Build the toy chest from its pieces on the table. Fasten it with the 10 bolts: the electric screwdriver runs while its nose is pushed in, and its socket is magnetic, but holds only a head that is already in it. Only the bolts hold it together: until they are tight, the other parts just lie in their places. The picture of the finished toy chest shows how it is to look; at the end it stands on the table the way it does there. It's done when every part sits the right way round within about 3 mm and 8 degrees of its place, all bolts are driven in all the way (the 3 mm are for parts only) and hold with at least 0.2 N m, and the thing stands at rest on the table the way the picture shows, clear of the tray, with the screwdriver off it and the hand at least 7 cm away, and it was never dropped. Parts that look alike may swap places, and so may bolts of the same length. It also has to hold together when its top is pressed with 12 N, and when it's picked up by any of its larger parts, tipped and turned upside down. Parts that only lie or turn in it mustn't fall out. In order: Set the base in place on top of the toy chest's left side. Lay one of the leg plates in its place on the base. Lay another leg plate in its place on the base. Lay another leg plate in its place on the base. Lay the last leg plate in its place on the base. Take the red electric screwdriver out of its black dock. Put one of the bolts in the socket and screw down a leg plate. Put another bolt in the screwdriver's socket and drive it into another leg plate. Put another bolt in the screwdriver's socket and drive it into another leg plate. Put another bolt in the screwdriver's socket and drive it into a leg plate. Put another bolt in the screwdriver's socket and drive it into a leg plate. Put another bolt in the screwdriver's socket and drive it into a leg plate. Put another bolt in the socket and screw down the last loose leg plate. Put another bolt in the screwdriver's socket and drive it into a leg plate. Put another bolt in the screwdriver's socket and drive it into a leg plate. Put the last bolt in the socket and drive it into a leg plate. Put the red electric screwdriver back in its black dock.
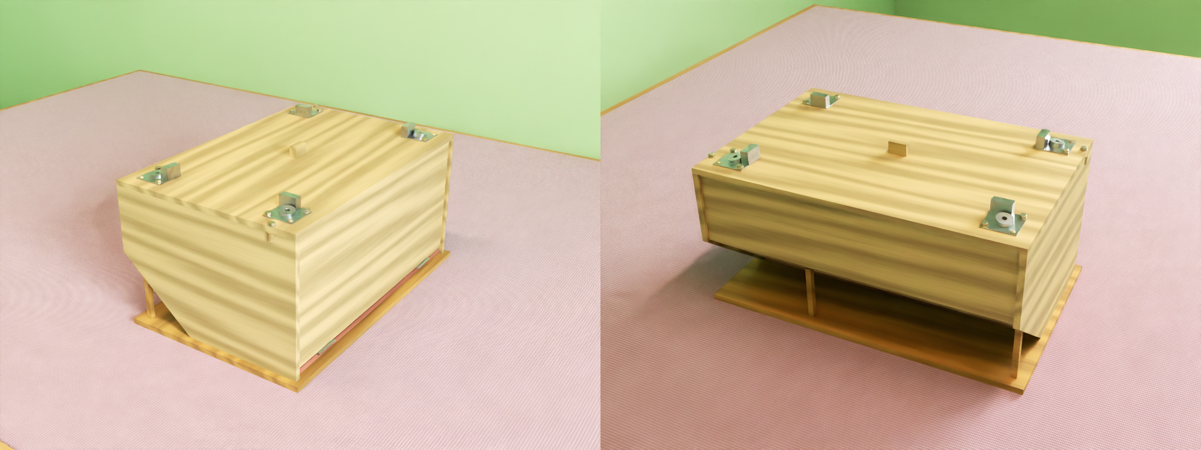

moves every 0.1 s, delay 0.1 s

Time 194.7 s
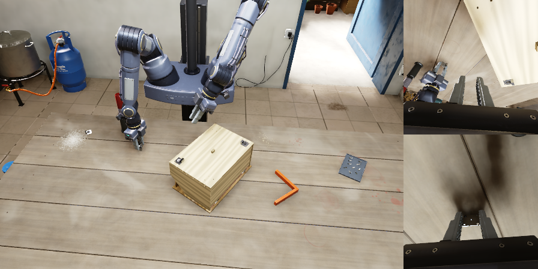C542 R428753511506600497541500591030e437618515 L491696494450586486534504406020e553586542

L475493508494506507500
L488496504497503504500
L496498502
L499499501500500501503
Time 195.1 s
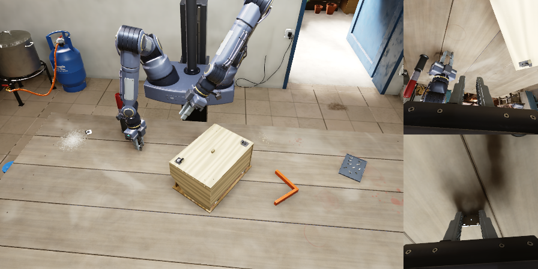C542 R428754511506600497541500591030e437618515 L482694496442580484526500404023e556588539

L500499501500500500495
hold
hold
L500500501500500500505
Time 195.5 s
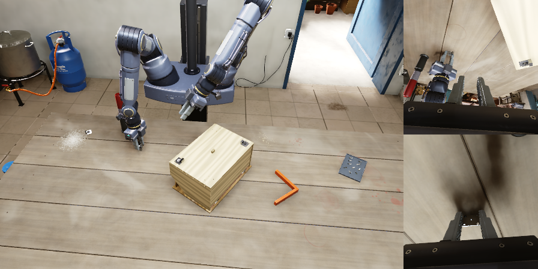C542 R428754511506600497541500591030e437618515 L482694496442580484526500404019e556588539

hold
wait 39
R500499501
R500495501
R500489501
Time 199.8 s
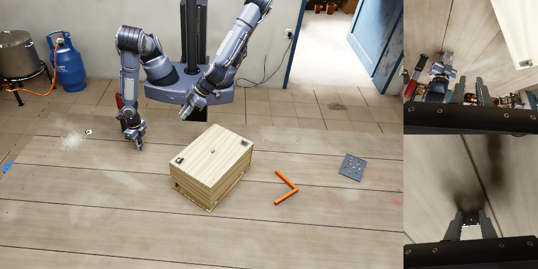C542 R428753510506600497541500591030e437618515 L482694496442580484526500404018e556588539

R501481500500498498500
R503475499501496495500
R507472497502492489500
R511471494503488482500
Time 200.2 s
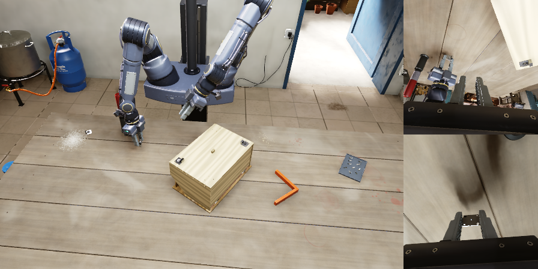C542 R429745510511599498537498593030e441612519 L482694496442580484526500404018e556588539

R513470492503485477500
R514471492503483475500
R514470492501482473500e472502500 L496500501
R514469491499483472500 L490501502
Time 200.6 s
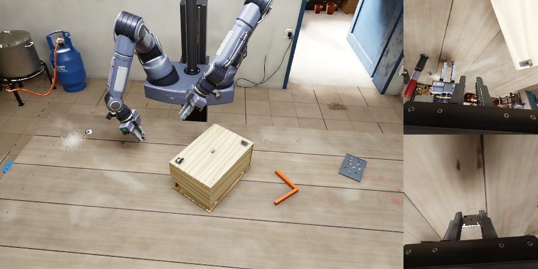C542 R434733506541591508513485598030e436608522 L482694496442580484526500404018e556588539

R513469491497485472500 L480503503
R513469490496486471500 L470506504
R512470491495488472500 L462508504
R512472492495490474500 L458508504
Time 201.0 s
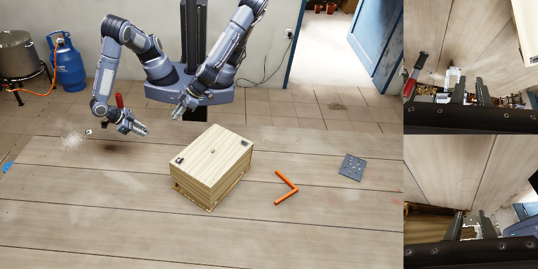C542 R439720502571568518485490598030e423611522 L472696497442580484526500404018e550589536

R509477494496492480500 L459507505
R506484496497495486500 L462507506
R504492499498498493500 L473505504
L483503503
